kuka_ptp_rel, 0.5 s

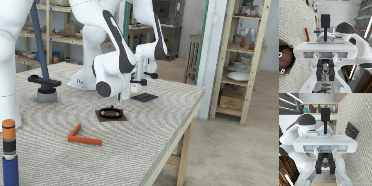R joints 44 22 -12 137 122 82 -69, 440 66 190, 0 100 0, 0 0 -100, 16. L joints -44 26 53 146 90 69 -74, 440 93 190, 0 -100 0, 0 0 100, 14. Camera 952 -1217 528, -32 90 -29, 93 36 9

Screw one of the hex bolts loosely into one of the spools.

R: PTP_REL {A1 -0.78, A2 -0.95, A3 -0.75, A4 1.48, A5 -1.58, A6 0.36, A7 -0.35}
R: GRIP(12.4)
L: PTP_REL {A1 -1.33, A2 -0.66, A3 -0.94, A4 0.38, A5 -1.87, A6 1.30, A7 0.48}
L: GRIP(26.0)
